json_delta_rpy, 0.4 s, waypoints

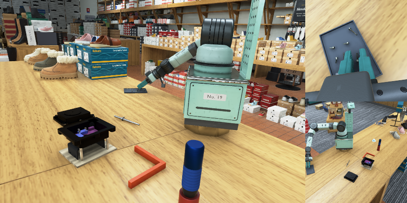R 410 -455 29, 77 6 -64, 7 -100 0, 15. Camera 81 870 389, 17 -93 -32, -98 -19 4

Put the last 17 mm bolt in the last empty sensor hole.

{"arm": {"position": {"x": 1.9, "y": 0.8, "z": -8.7}, "rotation": {"roll": 0.0, "pitch": 0.1, "yaw": 0.0}}}
